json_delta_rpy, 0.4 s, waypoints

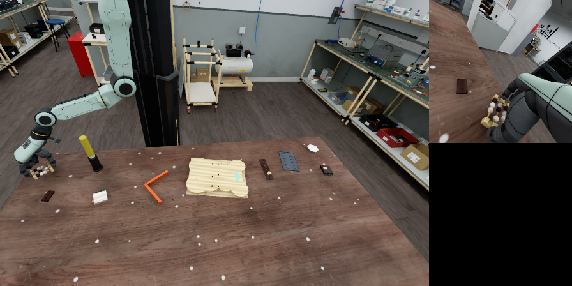R 475 -257 816, 0 -1 -100, 92 -40 1, 46, tips 20 11 149, 20 100 150, 8 54 76, -14 52 67. Base. Camera 764 637 1592, -71 -19 -68, -34 94 9

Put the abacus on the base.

{"arm": {"position": {"x": -0.4, "y": 22.7, "z": 26.5}, "rotation": {"roll": -0.2, "pitch": 2.7, "yaw": 13.4}, "grip": 0.27, "thumb": {"thumb_x": 0.7, "thumb_y": 13.3, "thumb_z": -0.3}, "index": {"index_x": 1.1, "index_y": -13.5, "index_z": -0.8}, "middle": {"middle_x": 0.0, "middle_y": 0.0, "middle_z": -0.1}, "ring": {"ring_x": 0.0, "ring_y": -0.5, "ring_z": 0.1}}, "base": {"forward": 0.1, "left": 0.0, "turn_left": 0.0}}
